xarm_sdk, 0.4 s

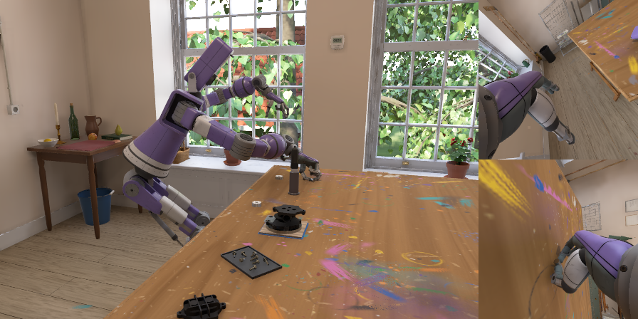R 659 -239 761, 7 -63 -77, 100 9 1, 1, tips 18 35 106, 19 57 107, 6 44 65, -10 42 58. L 561 291 1004, 0 0 -100, -97 26 0, 96, tips 15 11 123, 24 -102 125, 6 -104 125, -10 -40 65. Base. Camera 263 -1906 1256, 3 97 -22, 100 -4 -1
right.set_servo_cartesian([658.9, -239.4, 761.4, 179.4, 39.5, 94.9])
right.set_gripper_position(7)
right.move_thumb(17.6, 34.9, 105.8)
right.move_index(18.8, 57.4, 107.4)
right.move_middle(6.4, 43.9, 65.5)
right.move_ring(-9.9, 41.6, 57.7)
left.set_servo_cartesian([560.9, 291.1, 1003.9, -179.8, -0.2, -104.8])
left.set_gripper_position(850)
left.move_thumb(15.4, 10.5, 123.3)
left.move_index(23.6, -102.3, 125.5)
left.move_middle(6.5, -103.9, 125.4)
left.move_ring(-10.4, -40.0, 65.4)
base.move(0.0, 0.0, 0.0)

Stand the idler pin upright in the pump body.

right.set_servo_cartesian([658.9, -241.5, 771.0, 171.8, 29.6, 87.0])
right.set_gripper_position(1)
right.move_thumb(18.3, 43.3, 101.2)
right.move_index(20.4, 48.0, 102.2)
right.move_middle(6.4, 44.9, 62.5)
right.move_ring(-10.0, 42.9, 55.7)
left.set_servo_cartesian([561.0, 290.7, 1004.0, -179.8, -0.2, -104.8])
left.move_thumb(15.5, 10.6, 123.3)
left.move_index(23.7, -104.1, 125.3)
left.move_middle(6.4, -104.1, 125.3)
left.move_ring(-10.5, -40.6, 64.9)
base.move(0.2, 0.1, 0.0)
